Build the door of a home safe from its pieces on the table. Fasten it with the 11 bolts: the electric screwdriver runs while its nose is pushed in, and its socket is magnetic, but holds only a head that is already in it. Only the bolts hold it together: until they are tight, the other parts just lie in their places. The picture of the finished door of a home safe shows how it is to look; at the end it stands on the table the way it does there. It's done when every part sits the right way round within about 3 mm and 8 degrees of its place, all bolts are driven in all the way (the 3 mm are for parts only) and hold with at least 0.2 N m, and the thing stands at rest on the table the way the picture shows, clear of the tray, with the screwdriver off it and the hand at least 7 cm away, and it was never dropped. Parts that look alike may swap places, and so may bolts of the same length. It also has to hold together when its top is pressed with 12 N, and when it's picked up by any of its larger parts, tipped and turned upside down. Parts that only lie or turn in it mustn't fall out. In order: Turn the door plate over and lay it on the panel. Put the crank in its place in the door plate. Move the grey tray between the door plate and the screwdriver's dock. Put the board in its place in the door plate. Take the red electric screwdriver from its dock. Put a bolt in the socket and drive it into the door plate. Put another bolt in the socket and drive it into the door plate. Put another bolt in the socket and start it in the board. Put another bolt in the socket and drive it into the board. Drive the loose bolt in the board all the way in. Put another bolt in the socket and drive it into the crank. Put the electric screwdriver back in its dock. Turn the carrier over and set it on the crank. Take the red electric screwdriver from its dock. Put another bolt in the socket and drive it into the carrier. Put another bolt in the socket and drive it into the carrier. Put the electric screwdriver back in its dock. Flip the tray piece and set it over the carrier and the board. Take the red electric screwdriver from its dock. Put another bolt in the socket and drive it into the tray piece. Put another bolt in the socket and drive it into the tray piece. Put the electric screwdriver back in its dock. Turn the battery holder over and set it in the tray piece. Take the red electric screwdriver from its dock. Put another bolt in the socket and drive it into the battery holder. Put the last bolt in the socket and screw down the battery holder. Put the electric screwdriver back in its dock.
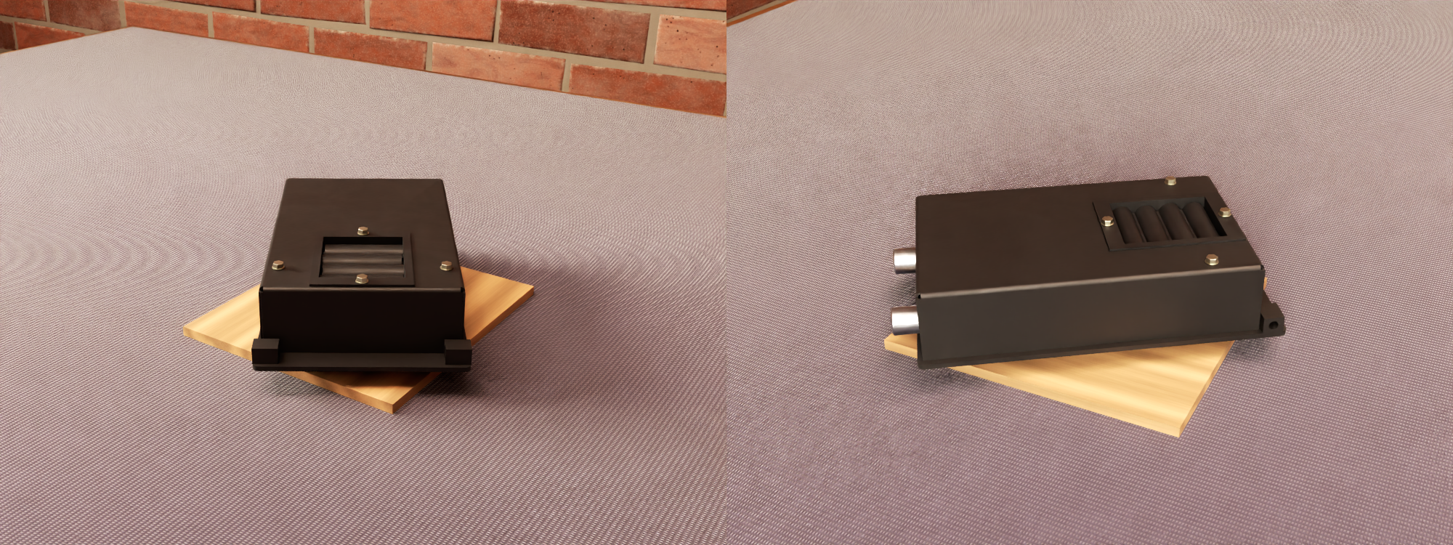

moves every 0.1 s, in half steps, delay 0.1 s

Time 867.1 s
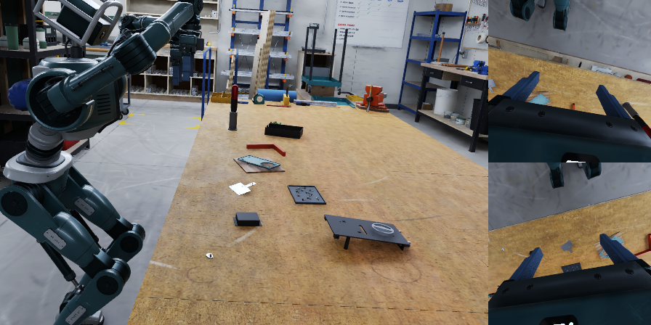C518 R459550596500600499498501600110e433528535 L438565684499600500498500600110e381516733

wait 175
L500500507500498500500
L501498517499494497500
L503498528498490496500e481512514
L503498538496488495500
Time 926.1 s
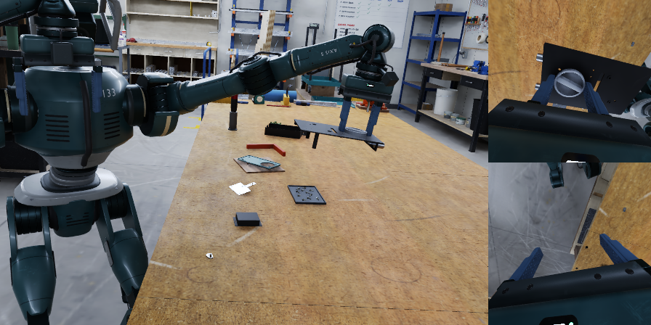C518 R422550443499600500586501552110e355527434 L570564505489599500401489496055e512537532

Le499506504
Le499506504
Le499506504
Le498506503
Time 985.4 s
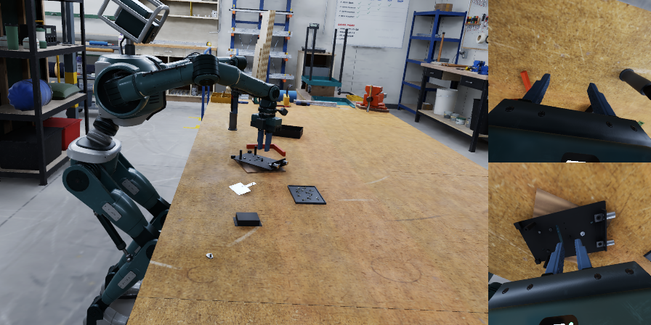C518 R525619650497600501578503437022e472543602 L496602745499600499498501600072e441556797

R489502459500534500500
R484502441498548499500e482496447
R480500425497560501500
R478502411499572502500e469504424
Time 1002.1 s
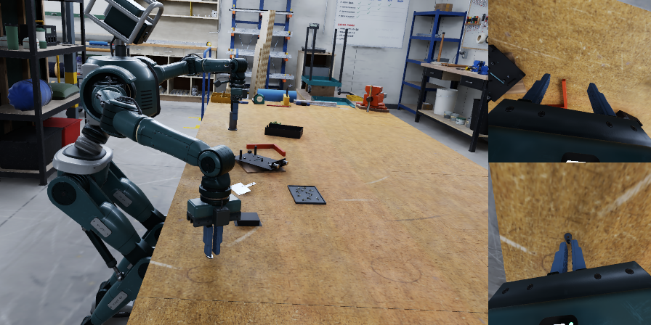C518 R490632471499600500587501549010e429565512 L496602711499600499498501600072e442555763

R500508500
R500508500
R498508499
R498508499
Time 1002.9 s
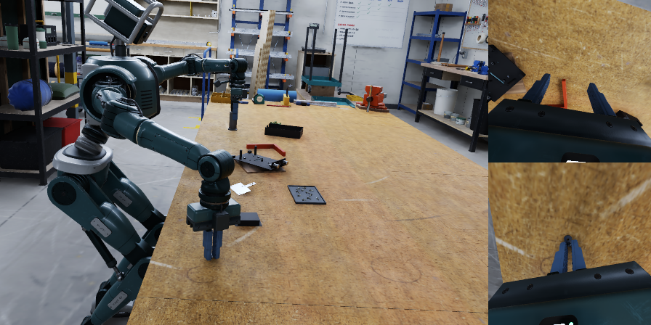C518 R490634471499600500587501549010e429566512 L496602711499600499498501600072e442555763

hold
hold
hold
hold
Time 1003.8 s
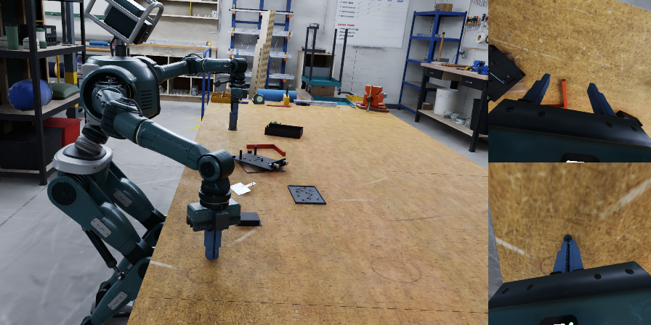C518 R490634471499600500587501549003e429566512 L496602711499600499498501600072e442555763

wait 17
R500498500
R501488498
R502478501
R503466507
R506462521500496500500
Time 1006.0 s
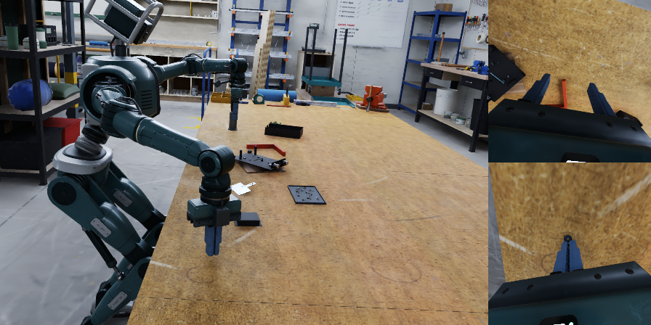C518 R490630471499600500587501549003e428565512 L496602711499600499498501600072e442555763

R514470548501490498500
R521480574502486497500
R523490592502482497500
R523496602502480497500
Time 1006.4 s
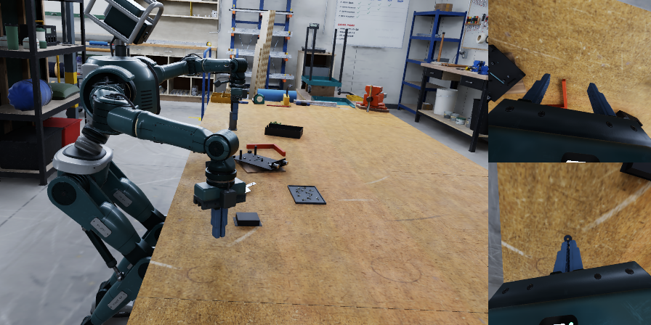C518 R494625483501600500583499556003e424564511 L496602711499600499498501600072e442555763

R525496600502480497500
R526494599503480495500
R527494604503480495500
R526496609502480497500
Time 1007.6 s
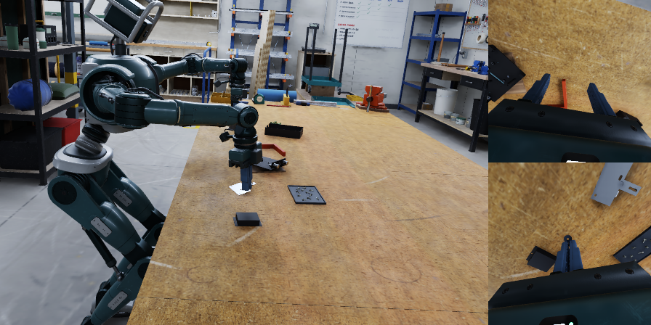C518 R511621554510599504548491588003e439560517 L496602711499600499498501600072e442554763

R523496606500480493500e553488535
R525496603502480494500
R527494597501480496500
R528492595499480494500
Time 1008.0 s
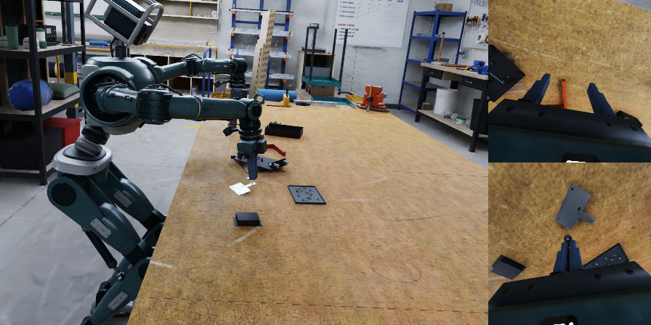C518 R515620574513599506535490593003e448559523 L496602711499600499498501600072e442556763

R528494598499480494500
R528496603499480494500
R527494604500480493500
R526492606500480493500e550490569
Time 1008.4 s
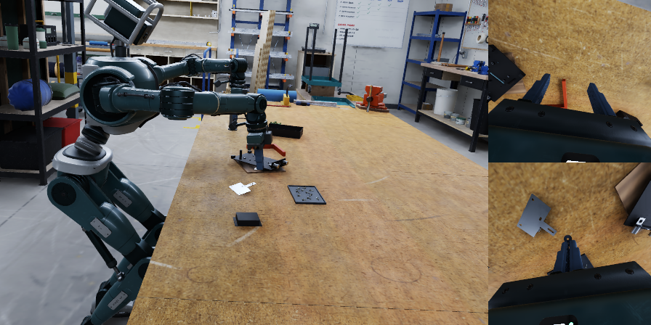C518 R522619599516598507518490598003e463558539 L496602711499600499498500600072e442555763

R525494603499480494500
R525496603499480494500
R525496600500480493500
R525492600498482492500
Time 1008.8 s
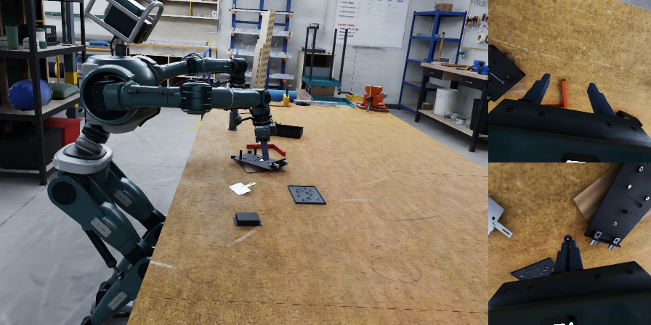C518 R527617619519598509504490599003e471557552 L496602711499600499498501600072e442555763

R525492600497482493500
R524496598497482493500
R519504580499486494500
R511514555501490496500
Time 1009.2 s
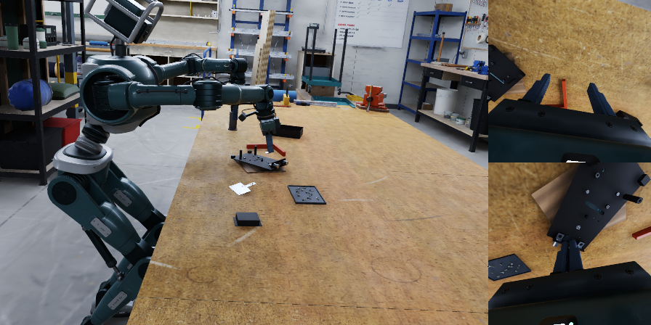C518 R532617640522597509491492599003e477557571 L496602711499600499498501600072e442555763

R507524526499494497500
R503528507
R502524501
R500516500
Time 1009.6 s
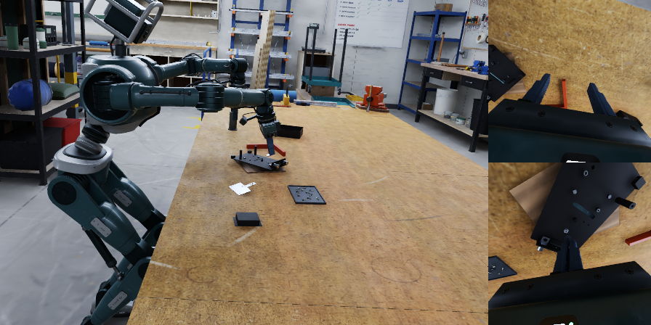C518 R533621645523597510487493599003e478560578 L496602711499600499498501600072e442555763

R501508498
hold
hold
R500500500
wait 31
R500504500
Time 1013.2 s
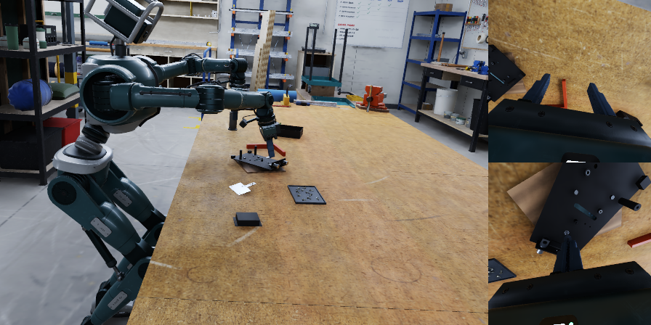C518 R534623645523597510487493599003e478561578 L496602711499600499498501600072e442555763

R499510497502502501500
R499512497
R498510499501502498500
R498510499501502498500
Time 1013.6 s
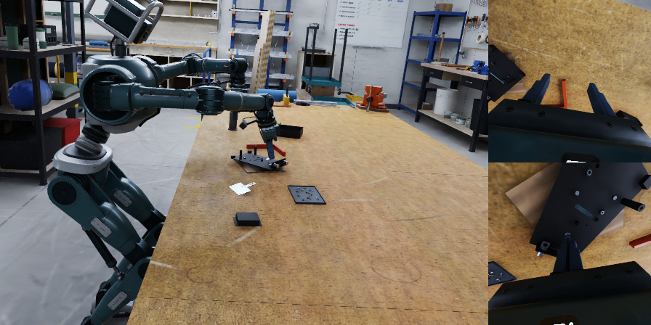C518 R533625645523597511488492599003e478562578 L496602711499600499498501600072e442555763

R499512497
R501510498
R500506500
R499504502
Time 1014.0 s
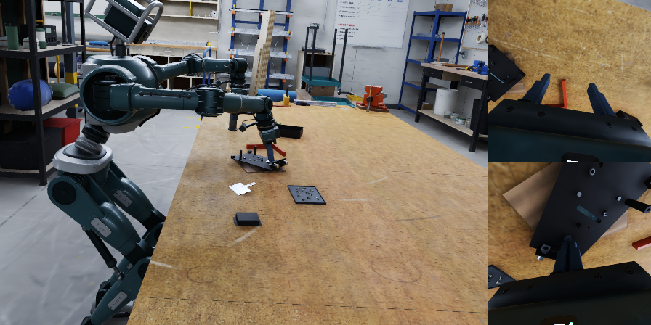C518 R533627645523597511489492599003e478563577 L496602711499600499498501600072e442555763

R499504502
R500504500
R500504500
R500506500
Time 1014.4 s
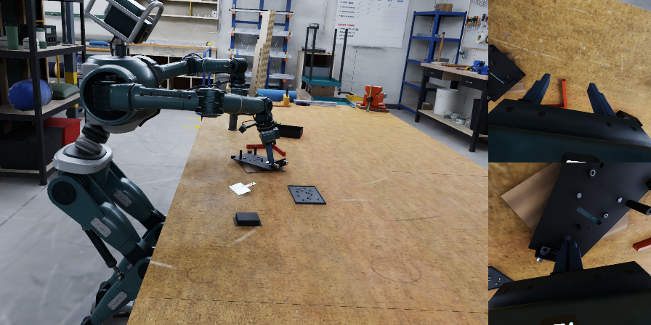C518 R533628645523597511489492599003e478564577 L496602711499600499498501600072e442555763

R500500500
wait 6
R503500499
hold
R503502502
hold
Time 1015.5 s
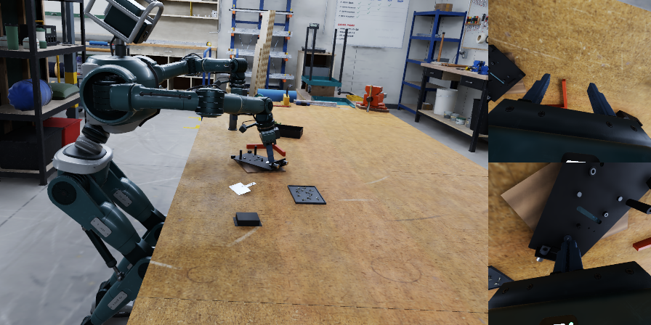C518 R534628645523597511489492599003e478564578 L496602711499600499498501600072e442555763

R503504502500502500500
hold
R504502501500498500500
R505502503500492500500
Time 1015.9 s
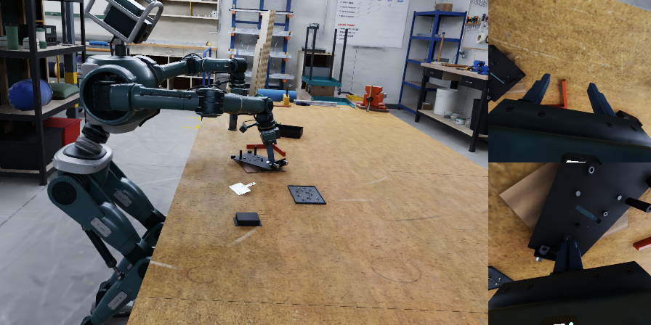C518 R534628645523597511489492599003e478564578 L496602711499600499498501600072e442555763

R505502503500490500500
R503502502501490498500
R504500501501498498500
R504502501499510497500
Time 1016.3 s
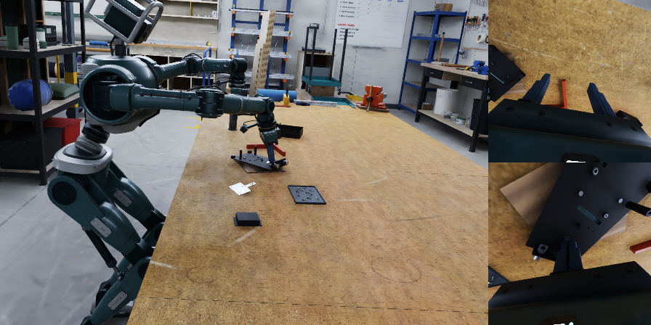C518 R534628645522597512484491598003e478564578 L496602711499600499498501600072e442555763

R504502498498520499500
R504502498499522502500
R503502499499512504500
R504502501497498505500
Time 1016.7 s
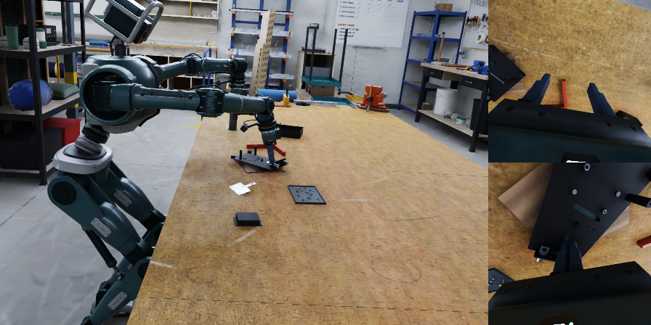C518 R534628645521597508496492600003e478564580 L496602711499600499498501600072e442555763

R503502502494490508500
R503502502494486513500
R503502502494490516500
R504504501493500514500
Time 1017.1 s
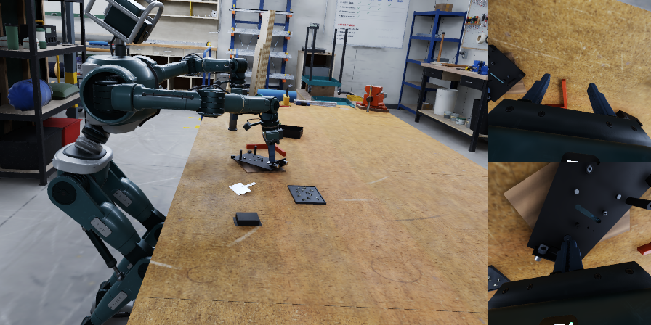C518 R534629645510599505488496599004e478565587 L496602711499600499498501600072e442555763

R504504501492504512500
R503504499493502510500
R502502501496500507500
hold
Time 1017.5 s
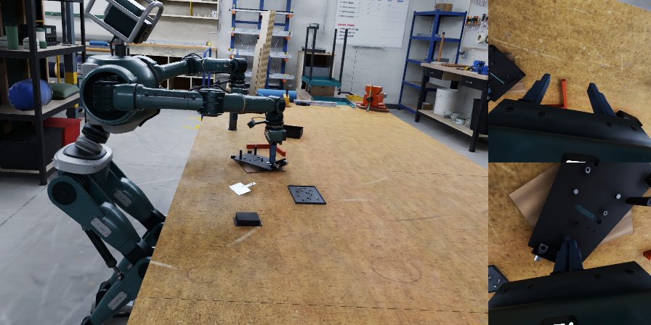C518 R534629645502600500490500600004e478566595 L496602711499600499498501600072e442555763

hold
hold
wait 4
Re501510496
R500502500501500498515
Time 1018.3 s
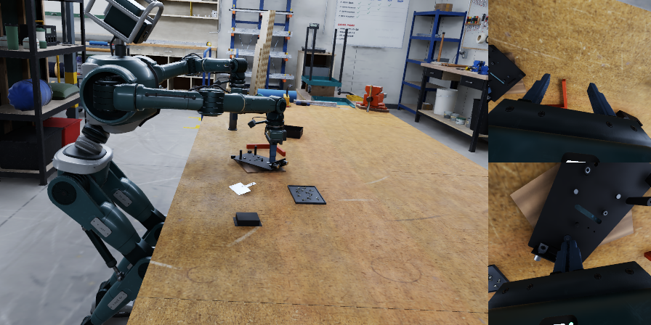C518 R534629645502600500490500600004e478566595 L496602711499600499498501600072e442555763

R500502500500500500513
hold
R500500500
hold
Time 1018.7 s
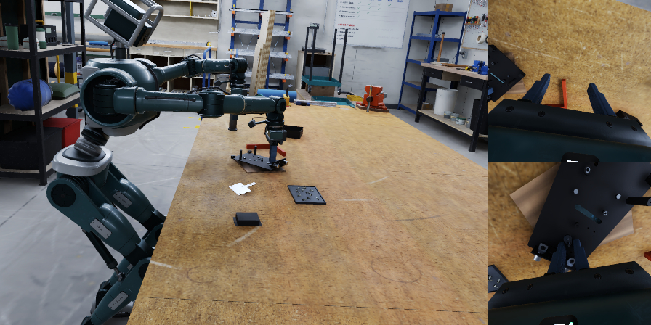C518 R534629646502600500490500599019e478568595 L496602711499600499498501600072e442556763

hold
hold
hold
hold
R500490500
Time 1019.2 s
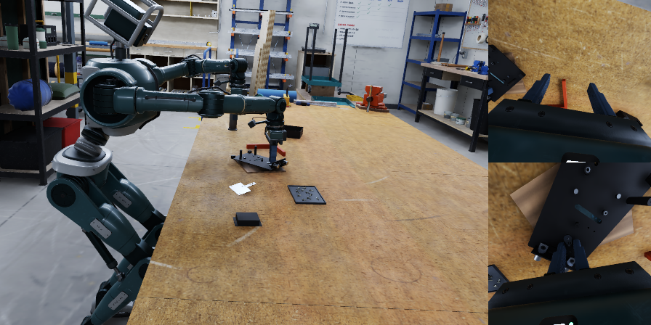C518 R534629645502600500490500600017e478568595 L496602711499600499498501600072e442556763

R499478497
R499462497
R497452498
R497458501
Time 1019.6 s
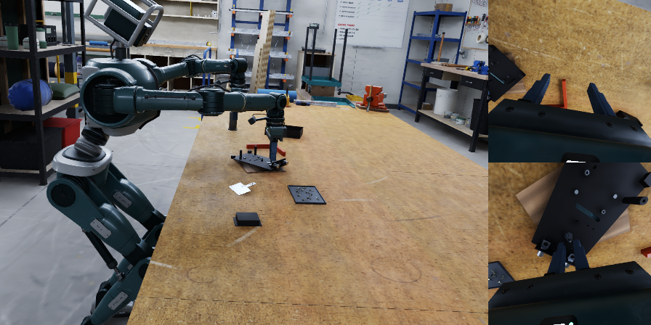C518 R534624645502600500490500600017e478565594 L496602711499600499498501600072e442556763

R499474502
R499488502
hold
hold
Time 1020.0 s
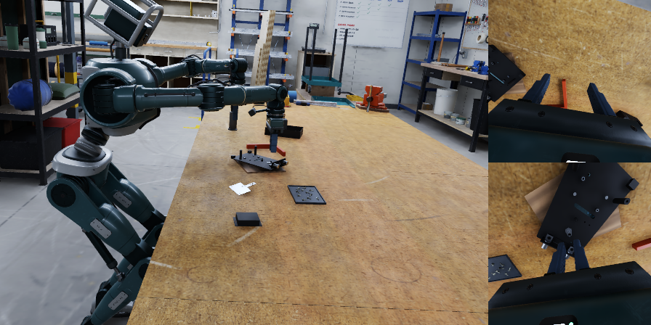C518 R534618645502600500490500599017e478562594 L496602711499600499498501600072e442556763

hold
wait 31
R499498494 L502500504500496500500
R491496484 L506502509500488500500
R484494470 L512506515500474500538
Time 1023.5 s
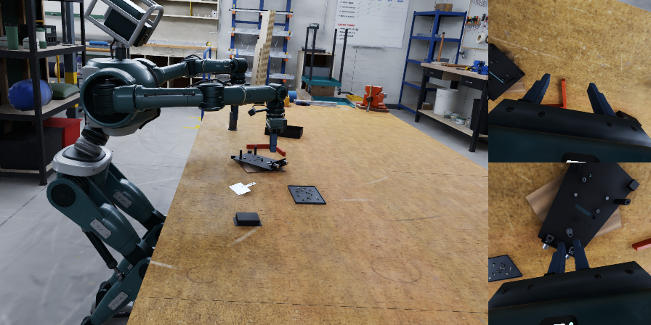C518 R533618644502600500490500600017e478562593 L496602712499600499496501600072e442556763

R474490452502502501500 L518510524500456500500
R466486436502504501500 L526512534500440500500
R457482421 L530516542500430500500
R453480411499502502500 L534516547500424500500
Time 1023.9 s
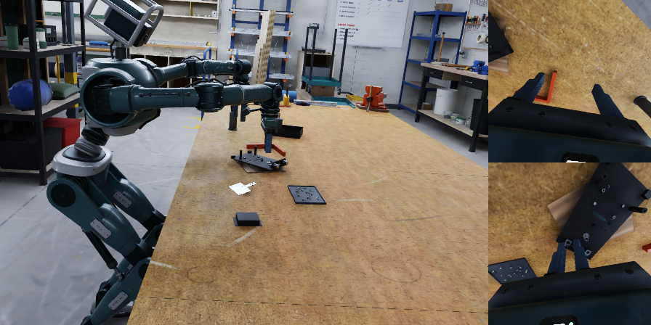C518 R526615630502600501492500600017e477559572 L502604719499600499454501589101e442558763

R456480411499504502500 L537516546502422501500
R456480411 L538516544502422501500e508498496
R454478407499504504500 L538516544500424500500
R452476406 L535514545501426498500
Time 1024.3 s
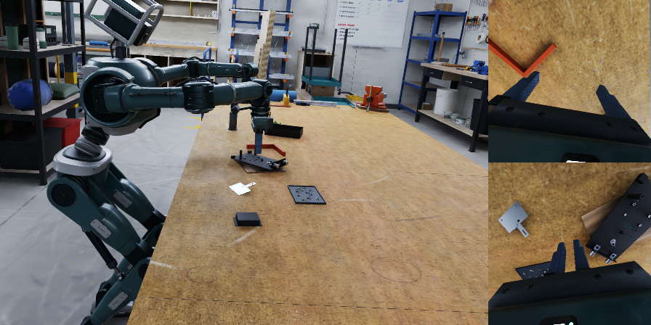C518 R517611613502600500494500600017e472556555 L509607728499600499416500554110e443558763

R453480411499502502500 L532514543501428498500
R455478412499504502500 L532514543500428500500
R454476410 L533516544500426500500
R455478412498502503500 L534516542501424498500
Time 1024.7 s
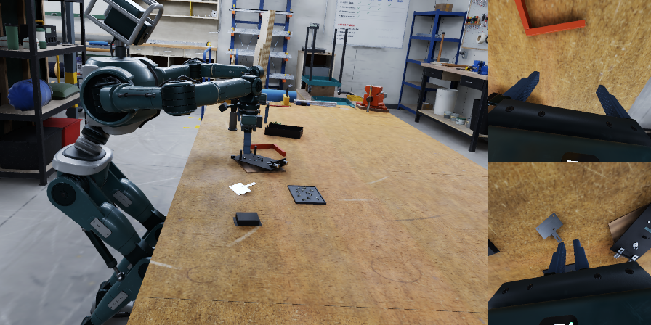C518 R506605591501600500497500600017e458555533 L517611738499600499400499494110e446560761

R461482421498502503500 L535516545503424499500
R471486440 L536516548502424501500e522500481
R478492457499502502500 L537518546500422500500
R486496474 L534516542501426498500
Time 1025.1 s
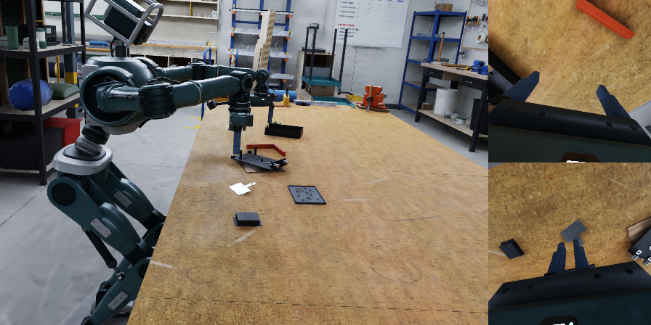C518 R499602577500600499498501600017e448555523 L525615748500600499420499440110e451561757

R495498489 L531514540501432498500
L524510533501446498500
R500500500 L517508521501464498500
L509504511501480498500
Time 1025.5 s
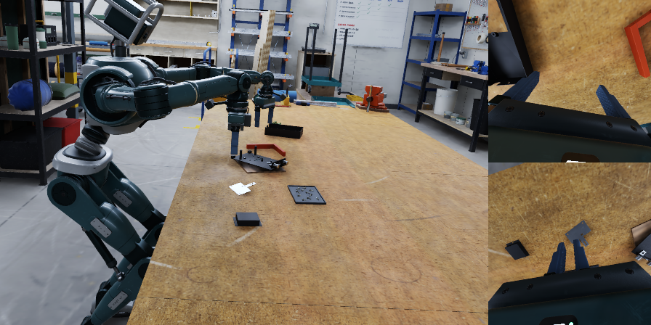C518 R498602576500600499498501600017e447555523 L530617755500600499449500414110e454562753

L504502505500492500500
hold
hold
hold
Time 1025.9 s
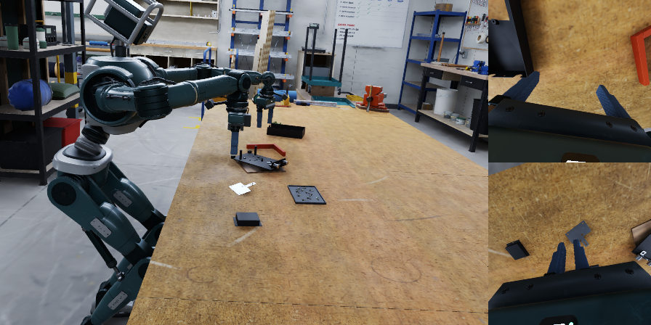C518 R498602576500600499498501600017e447555523 L531618756500600499455500411110e456562752

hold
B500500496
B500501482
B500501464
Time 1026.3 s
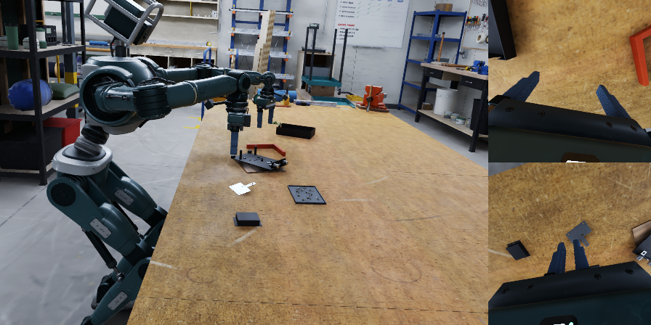C518 R498602575500600499499501600017e446555522 L532618755500600499454500411110e456562752

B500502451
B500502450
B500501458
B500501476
